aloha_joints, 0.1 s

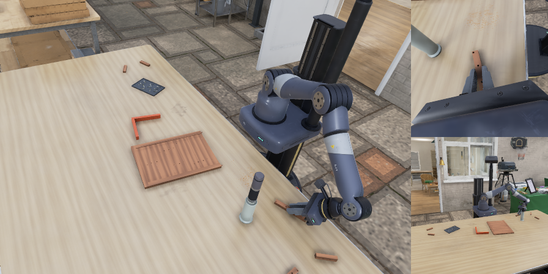R joints -70 71 50 -27 96 146, 319 425 779, 24 -66 -71, -94 -35 1, 14. Torso joints 430. Base. Camera 955 715 1641, -44 -59 -68, -84 54 8
[-1.226, 1.231, 0.872, -0.475, 1.675, 2.540, 0.13, 0.430, 0.000, 0.000, 0.000]

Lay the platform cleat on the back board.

[-1.226, 1.224, 0.875, -0.475, 1.679, 2.538, 0.00, 0.430, 0.000, 0.000, 0.000]
